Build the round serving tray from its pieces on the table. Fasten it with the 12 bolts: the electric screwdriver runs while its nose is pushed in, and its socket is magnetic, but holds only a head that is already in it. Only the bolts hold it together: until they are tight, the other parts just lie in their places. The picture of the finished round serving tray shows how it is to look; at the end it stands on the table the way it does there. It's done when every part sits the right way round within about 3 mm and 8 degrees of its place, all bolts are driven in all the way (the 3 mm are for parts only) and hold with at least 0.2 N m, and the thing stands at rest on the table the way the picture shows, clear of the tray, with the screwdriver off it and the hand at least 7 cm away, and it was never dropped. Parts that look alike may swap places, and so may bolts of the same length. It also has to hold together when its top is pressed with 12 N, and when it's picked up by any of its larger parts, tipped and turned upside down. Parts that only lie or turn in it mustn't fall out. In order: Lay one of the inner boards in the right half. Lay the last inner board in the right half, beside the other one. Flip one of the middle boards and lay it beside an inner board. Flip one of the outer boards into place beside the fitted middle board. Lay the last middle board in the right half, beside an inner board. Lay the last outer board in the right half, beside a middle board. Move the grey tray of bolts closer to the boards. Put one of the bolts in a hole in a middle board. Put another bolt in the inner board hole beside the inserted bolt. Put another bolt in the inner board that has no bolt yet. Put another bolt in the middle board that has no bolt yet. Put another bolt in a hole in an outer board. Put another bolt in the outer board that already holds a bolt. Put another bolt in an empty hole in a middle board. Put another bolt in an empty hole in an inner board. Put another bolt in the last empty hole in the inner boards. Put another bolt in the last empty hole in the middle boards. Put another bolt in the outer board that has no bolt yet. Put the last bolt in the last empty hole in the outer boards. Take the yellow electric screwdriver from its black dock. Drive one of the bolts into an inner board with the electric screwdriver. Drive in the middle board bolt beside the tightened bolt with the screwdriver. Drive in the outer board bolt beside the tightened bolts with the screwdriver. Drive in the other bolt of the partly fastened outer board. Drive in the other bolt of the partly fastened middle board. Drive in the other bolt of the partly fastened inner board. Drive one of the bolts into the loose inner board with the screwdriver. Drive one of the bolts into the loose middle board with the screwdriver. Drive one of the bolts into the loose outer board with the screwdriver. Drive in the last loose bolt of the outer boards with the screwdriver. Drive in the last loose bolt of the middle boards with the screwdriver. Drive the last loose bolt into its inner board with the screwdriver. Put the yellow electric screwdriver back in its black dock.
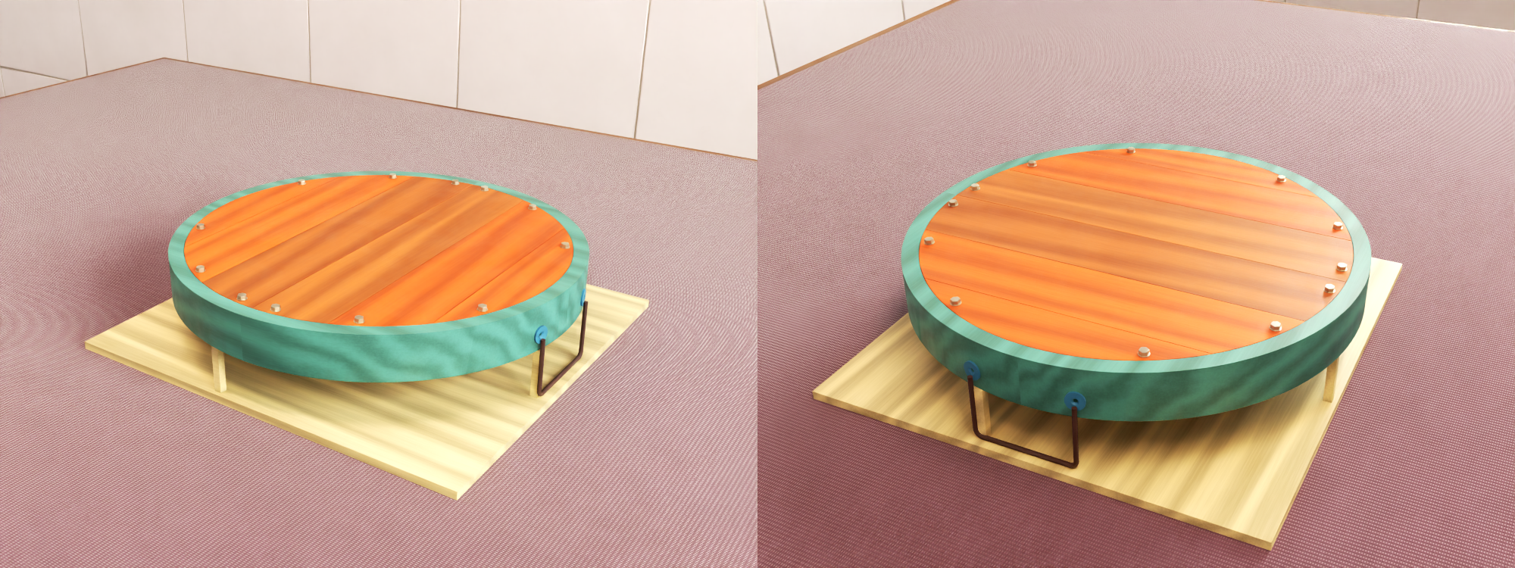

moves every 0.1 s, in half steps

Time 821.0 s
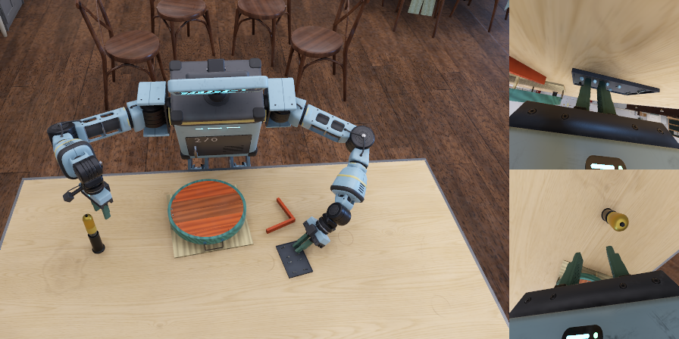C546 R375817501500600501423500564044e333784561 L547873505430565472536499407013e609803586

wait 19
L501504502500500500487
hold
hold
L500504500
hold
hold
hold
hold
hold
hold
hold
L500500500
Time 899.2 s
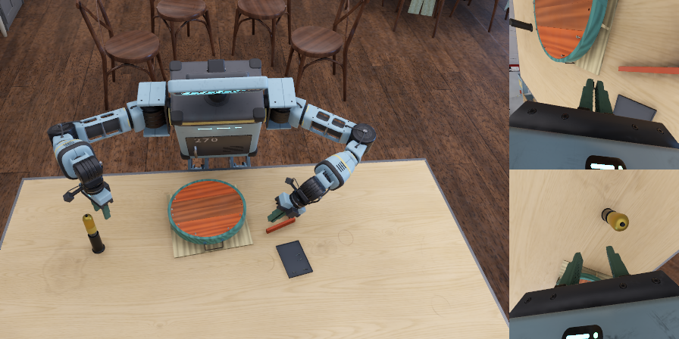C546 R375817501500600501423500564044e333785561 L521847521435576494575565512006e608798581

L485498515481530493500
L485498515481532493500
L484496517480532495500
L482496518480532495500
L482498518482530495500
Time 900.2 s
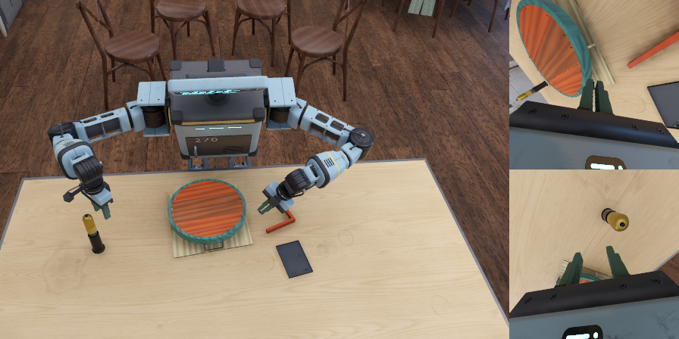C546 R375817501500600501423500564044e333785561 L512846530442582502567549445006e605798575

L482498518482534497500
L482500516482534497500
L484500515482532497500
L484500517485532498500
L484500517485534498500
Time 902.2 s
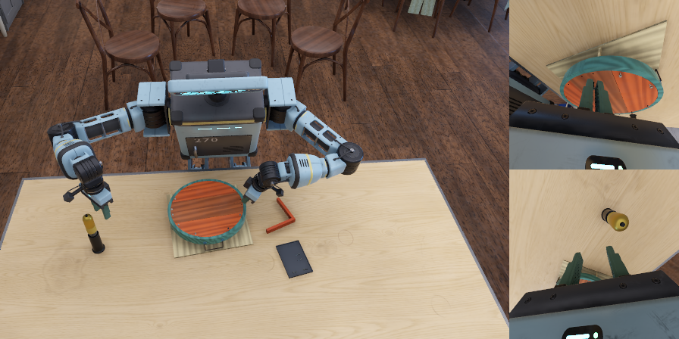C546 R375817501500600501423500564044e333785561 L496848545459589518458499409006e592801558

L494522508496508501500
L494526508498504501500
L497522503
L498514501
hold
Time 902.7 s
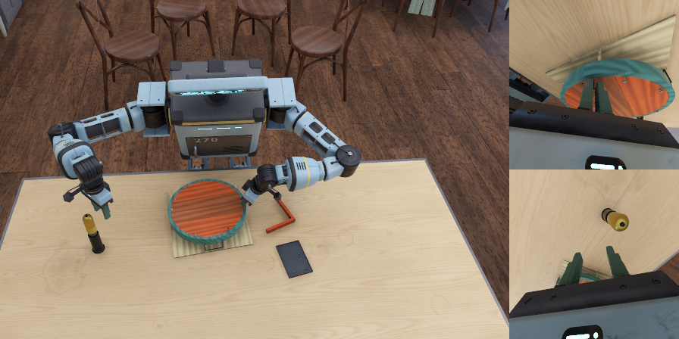C546 R375817501500600501423500564044e333785561 L495854546460590518454497412006e591804558

hold
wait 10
L499502498
L498504499
L498504499
L498504501
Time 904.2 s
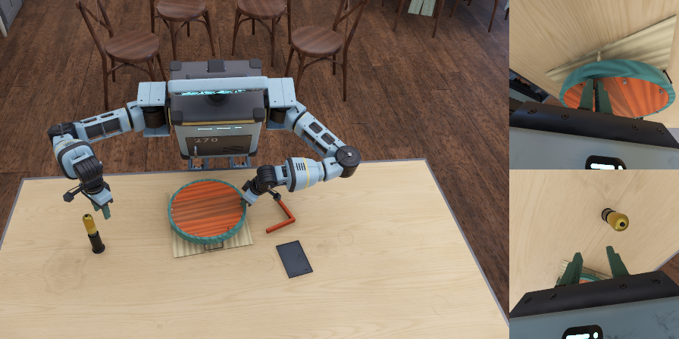C546 R375817501500600501423500564044e333785561 L495854546459590518454497411006e591805558

L500504500
L501504498
L504504499
L506504500
L505504503
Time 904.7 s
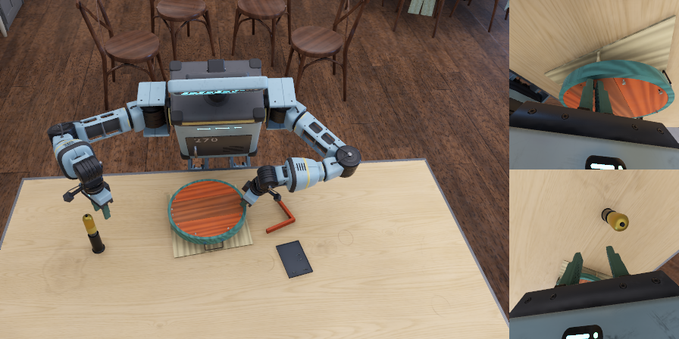C546 R375817501500600501423500564044e333785561 L495854546459589518454497411006e592805558

L503504503
L501504504
L499504504
L497504503
L496504501
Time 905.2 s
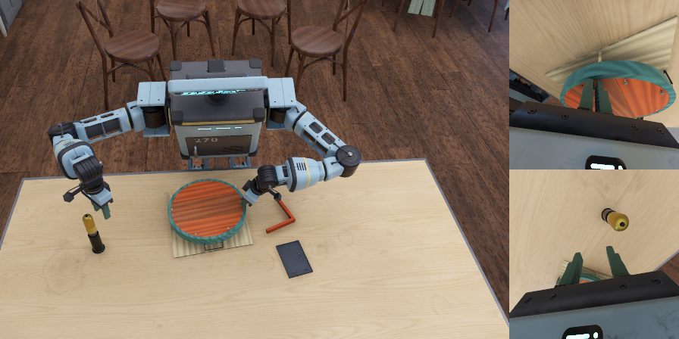C546 R375817501500600501423500564044e333785561 L495855546459589518454497411006e592805558

L498504499
L501504496
hold
L504504499
hold
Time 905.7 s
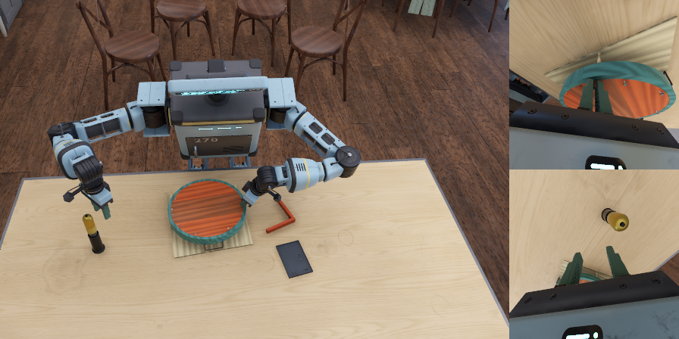C546 R375817501500600501423500564044e333785561 L495855546459590519454497411006e591805558

L501500502
L501502502
L500502500
hold
hold
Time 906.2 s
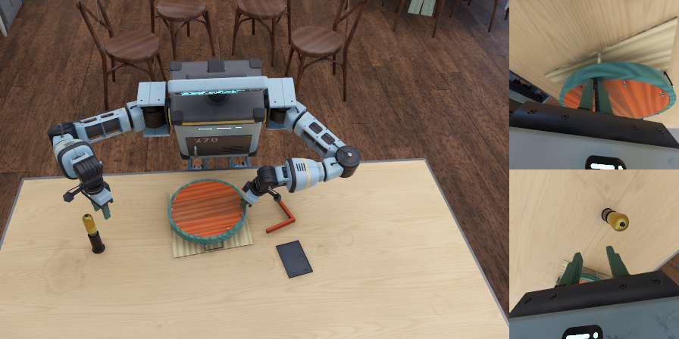C546 R375817501500600501423500564044e333785561 L495855546459590518454497411006e591805558

hold
hold
hold
hold
hold
hold
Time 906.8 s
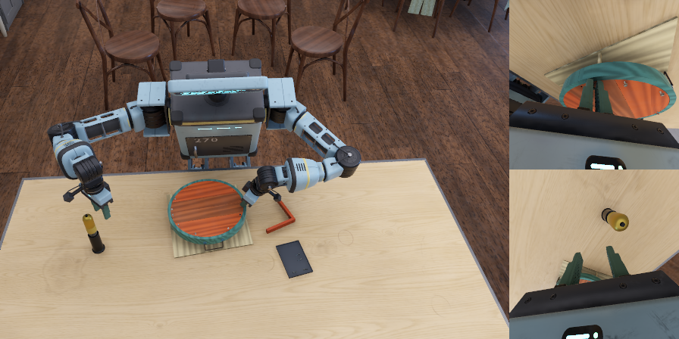C546 R375817501500600501423500564044e333785561 L495855546459590518454497411006e591805558

hold
hold
hold
hold
hold
hold
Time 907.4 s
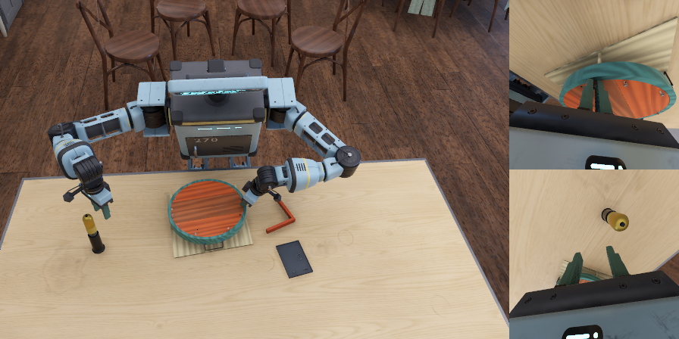C546 R375817501500600501423500564044e333785561 L495855546459590518454497411006e591805558

hold
hold
hold
hold
hold
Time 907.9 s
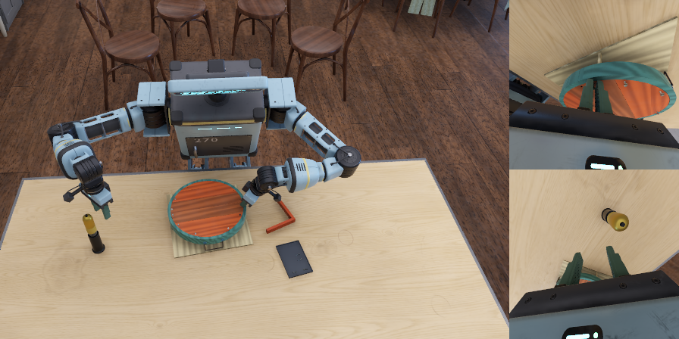C546 R375817501500600501423500564044e333785561 L495855546459590518454497411006e591805558

hold
hold
hold
hold
hold
hold
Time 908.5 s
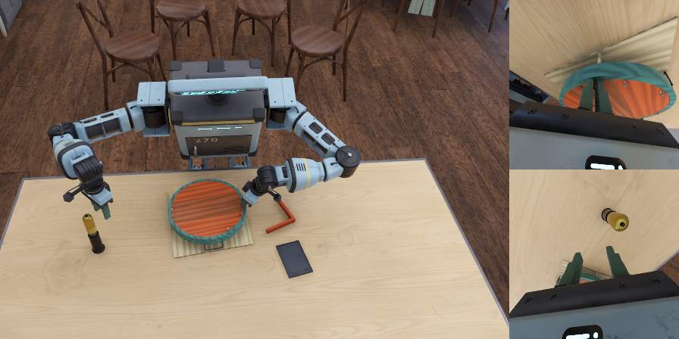C546 R375817501500600501423500564044e333785561 L495855546459590518454497411006e591805558

hold
hold
hold
hold
hold
hold
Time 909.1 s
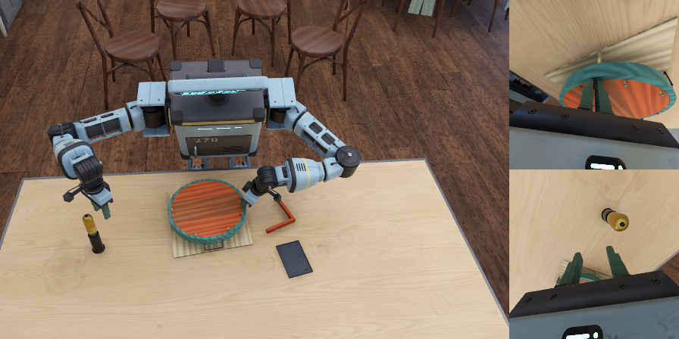C546 R375817501500600501423500564044e333785561 L495855546459590518454497411006e591805558

hold
hold
hold
hold
hold
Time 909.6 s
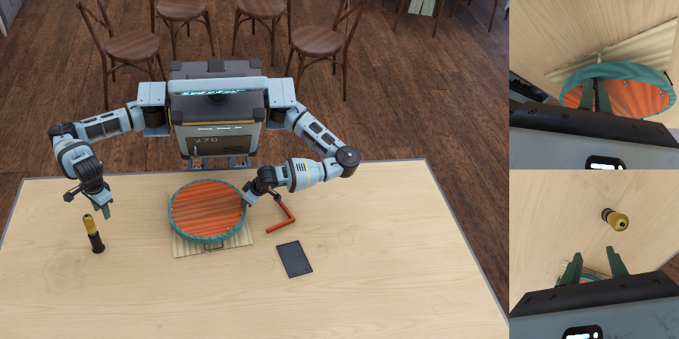C546 R375817501500600501423500564044e333785561 L495855546459590518454497411006e591805558

hold
hold
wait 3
L500502500500500500514
L500502500500500500507
L500500500
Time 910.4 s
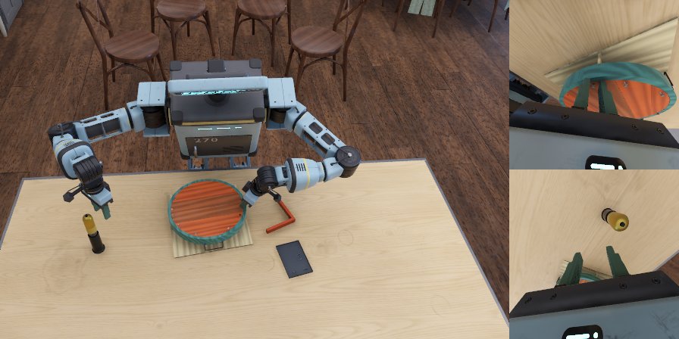C546 R375817501500600501423500564044e333785561 L495856546459590518454497411019e591805558

hold
L502492499500498500500
L503476497501494502500e509482504
L510464491499488504500
L524468481498478509500
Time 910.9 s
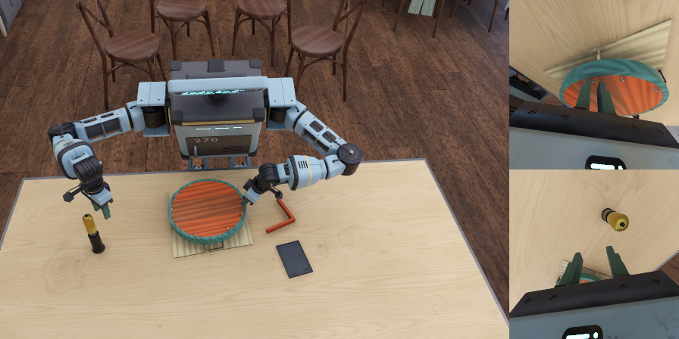C546 R375817501500600501423500564044e333785561 L496851545457589516458496409013e593802559

L537478469497470511500
L549486459499468513500
L557490451499468513500
L562494441499468513500
L567496437500468515500
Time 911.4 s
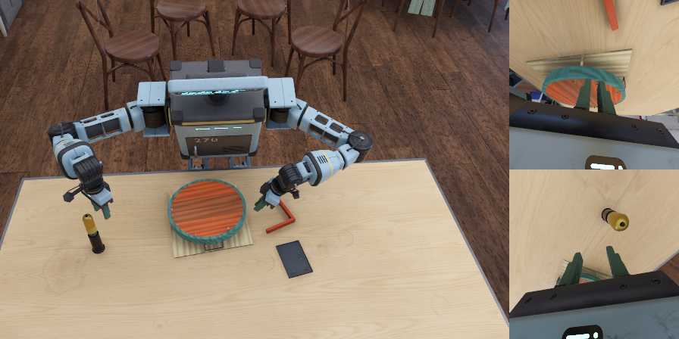C546 R375817501500600501423500564044e333785561 L510847533445583500488492401013e605800575

L569498437501470516500
L571502436501472516500
L573506435502474514500
L574512437502474514500e512494526
L576516437502474516500
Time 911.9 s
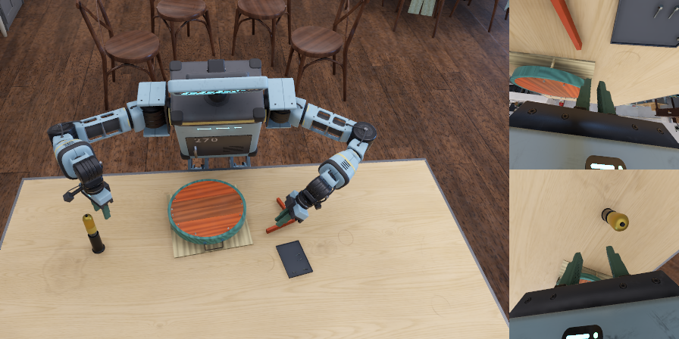C546 R375817501500600501423500564044e333785561 L530848515435574485515494401013e610799586

L574520439503474518500
L569530443502476516500
L558544450502480514500
L540556464500488508500
L526562480
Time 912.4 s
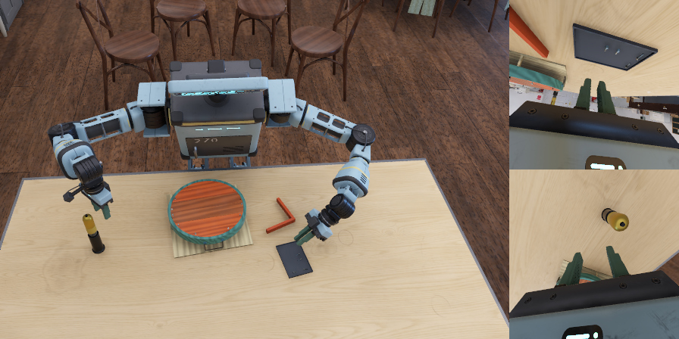C546 R375817501500600501423500564044e333785561 L547858501429566474534500406013e609804587

L512558490500498500500
L505552496
L502544501
L501534502e495508495
L500524500
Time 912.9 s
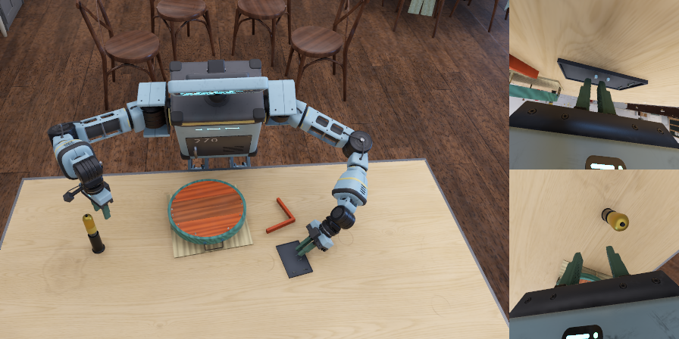C546 R375817501500600501423500564044e333785561 L549871500429565473535500406013e607809585

L500516500
hold
hold
L501502502500500500500
hold
hold
L500502500
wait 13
L500502500500500500487
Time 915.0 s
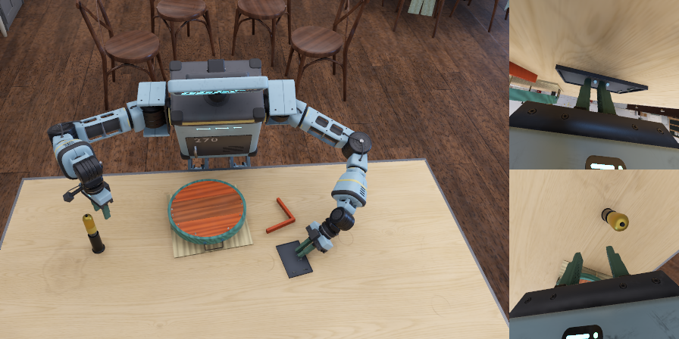C546 R375817501500600501423500564044e333785561 L549873500429565473535500406013e606810585

hold
hold
hold
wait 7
L500500500
L500476500
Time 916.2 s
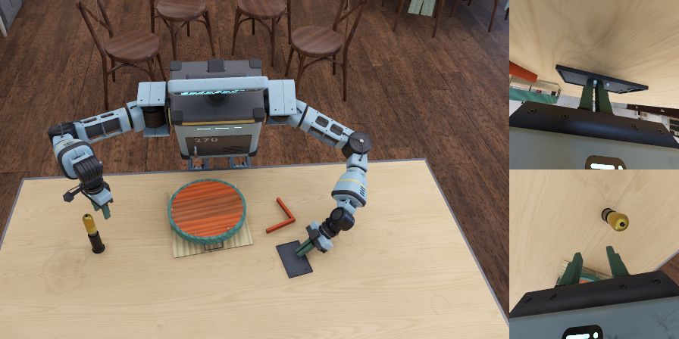C546 R375817501500600501423500564044e333785561 L549873500429565473535500406006e606810585

L498448501501500498500
L491428505510500491500
L485422513518498482500
L477434521523498477500
L470452527526496474500e497462476
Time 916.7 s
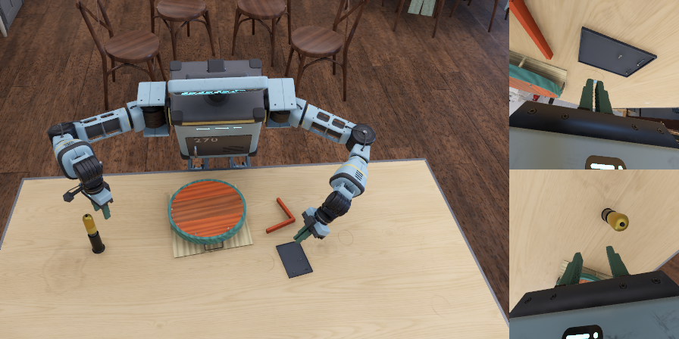C546 R375817501500600501423500564044e333785561 L545855504440578482537507407006e609801584

L463464531525494472500
L457470537523494473500
L452478543523494473500
L448482544523494473500
L445486549523494471500
